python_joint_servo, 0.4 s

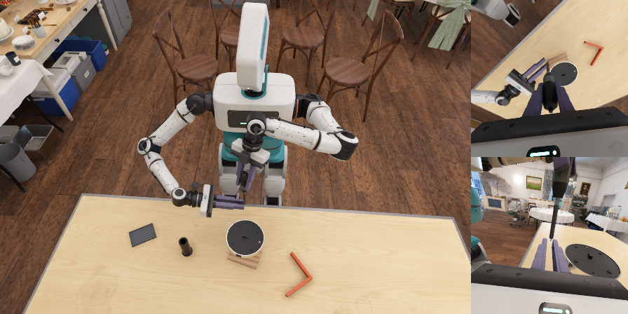R joints 31 51 -50 103 137 -50 93, 403 -32 968, -1 99 -14, 100 1 0, 14. L joints 105 15 -74 105 93 -97 61, 409 -23 1128, 27 -15 -95, 50 86 1, 30. Torso joints 378. Base. Camera 1013 21 2026, -63 -7 -77, -8 100 -3
right.servo_j([0.533, 0.882, -0.869, 1.806, 2.392, -0.864, 1.624])
right.gripper.move(0.014)
left.servo_j([1.836, 0.263, -1.283, 1.827, 1.631, -1.699, 1.065])
left.gripper.move(0.030)
torso.move(0.378)
base.move(0.000, 0.000, 0.000)

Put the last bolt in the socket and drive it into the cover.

right.servo_j([0.506, 0.924, -0.828, 1.804, 2.436, -0.908, 1.592])
left.servo_j([1.868, 0.253, -1.255, 1.795, 1.660, -1.728, 1.054])
left.gripper.move(0.000)
